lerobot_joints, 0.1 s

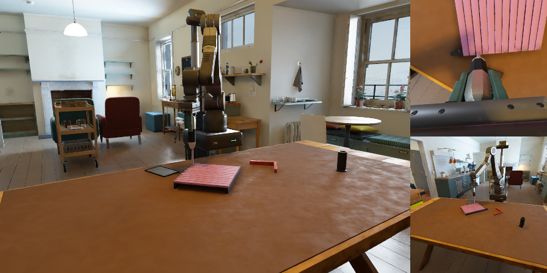R joints 39 30 100 0 50 -81, 344 -314 213, 0 0 -100, 67 -74 0, 33. Torso joints 490. Base. Camera 1463 -921 415, -84 51 -19, 52 85 -1
{"j1.pos": 38.8, "j2.pos": 30.4, "j3.pos": 99.8, "j4.pos": -0.2, "j5.pos": 50.2, "j6.pos": -80.7, "grip.pos": 30, "t1.pos": 490.2, "forward.pos": 0.0, "left.pos": 0.0, "turn_left.pos": 0.0}

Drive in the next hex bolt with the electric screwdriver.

{"j1.pos": 38.8, "j2.pos": 30.2, "j3.pos": 99.7, "j4.pos": -0.2, "j5.pos": 50.3, "j6.pos": -80.7, "grip.pos": 0, "t1.pos": 490.3, "forward.pos": 0.0, "left.pos": -0.1, "turn_left.pos": 0.0}
